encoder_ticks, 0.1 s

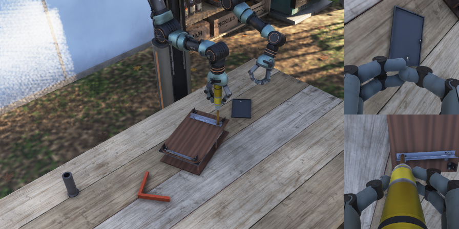R joints 15 -3 84 -3 -99 159, 501 -215 977, 0 1 -100, -93 -36 -1, 27, tips 0 -23 145, 12 22 146, -12 21 146. L joints 6 0 69 35 -77 43, 429 107 870, 0 -56 -83, -62 -65 44, 0, tips 0 5 129, 12 -3 129, -12 -4 130. Torso joints 943. Base. Camera 1500 -1147 2012, -64 44 -63, 62 78 -8
2223,2014,3001,2019,924,3858,27,0,-23,145,12,22,146,-12,21,146,2113,2047,2833,2445,1167,2536,0,0,5,129,12,-3,129,-12,-4,130,943,0,0,2048

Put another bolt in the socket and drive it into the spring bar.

2224,2018,2982,2023,938,3859,12,0,-20,144,12,19,146,-12,19,146,2116,2046,2830,2444,1166,2537,0,0,4,128,12,-4,129,-12,-3,130,942,0,0,2048
